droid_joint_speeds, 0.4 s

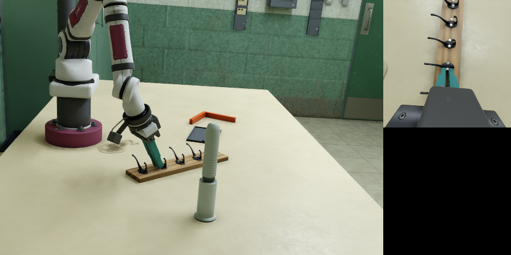R joints 61 42 116 36 45 -149, 257 -232 789, 35 32 -88, 59 -81 -6, 6. Camera 238 -1351 1252, 9 95 -31, 99 -7 8

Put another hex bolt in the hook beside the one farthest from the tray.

[0.00, 0.01, 0.00, 0.01, -0.01, -0.01, 1.00]
